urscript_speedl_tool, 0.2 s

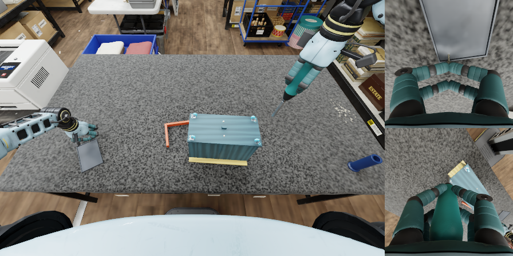R 289 300 331, -1 100 1, -71 0 -70, 6, tips 22 -10 128, 19 12 129, -19 5 127, -19 -8 128. L -511 673 365, -5 99 15, -94 0 -34, 0, tips 19 6 109, 19 -7 109, -19 -6 109, -19 6 109. Base. Head 0 58. Camera 1460, 0 85 53, 100 0 0

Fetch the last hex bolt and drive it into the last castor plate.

speedl(in_tool([0.000, 0.000, 0.000, 0.00, 0.00, 0.00]), a=5) # right
rq_move(255) # right
set_thumb([0.000, 0.000, 0.000]) # right
set_index([0.000, 0.000, 0.000]) # right
set_middle([0.000, 0.000, 0.000]) # right
set_ring([0.000, 0.000, 0.000]) # right
speedl(in_tool([0.000, 0.000, 0.000, 0.00, 0.01, 0.00]), a=5) # left
rq_move(255) # left
set_thumb([0.000, 0.000, 0.000]) # left
set_index([0.000, 0.000, 0.000]) # left
set_middle([0.000, 0.000, 0.000]) # left
set_ring([0.000, 0.000, 0.000]) # left
set_base([0.000, 0.000, 0.00])
set_head([0.00, 0.00])
